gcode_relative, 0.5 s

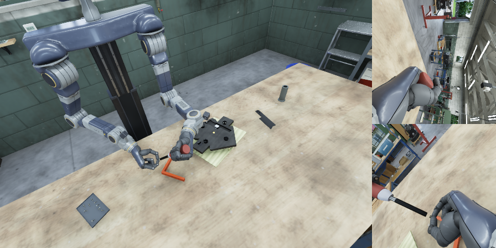R 413 -4 149, 38 86 -34, 76 -50 -42, 0, tips 18 38 106, 19 51 108, 7 45 63, -10 43 56, -22 42 51. L 554 14 336, 16 -88 44, -84 11 53, 0, tips 37 -65 102, 20 -34 73, 6 -33 72, -9 -29 67, -21 -29 66. Base. Camera 941 -76 829, -67 30 -68, 50 86 -12

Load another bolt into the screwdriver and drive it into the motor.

T1 G91 G1 X0.7 Y1.2 Z2.8 A0.0 B0.0 C0.0 S0.3
T2 G91 G1 X0.0 Y0.0 Z0.0 A0.0 B0.0 C0.0 S0.5
T2 M100 (index) -0.5 -0.9 1.0
